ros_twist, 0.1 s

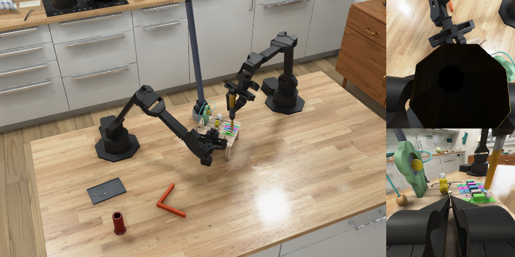R 271 -43 116, -73 65 -23, 67 74 -2, 2. L 296 19 243, 13 -42 -90, -94 -33 2, 28. Camera 1589 -671 1310, -73 28 -63, 37 93 -1

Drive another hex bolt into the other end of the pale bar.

right_twist: {linear: {x: 0.000, y: 0.000, z: 0.000}, angular: {x: 0.00, y: 0.00, z: 0.00}}
right_gripper: {position: 0.000}
left_twist: {linear: {x: -0.008, y: -0.008, z: 0.053}, angular: {x: -0.01, y: -0.02, z: -0.16}}
left_gripper: {position: 0.023}
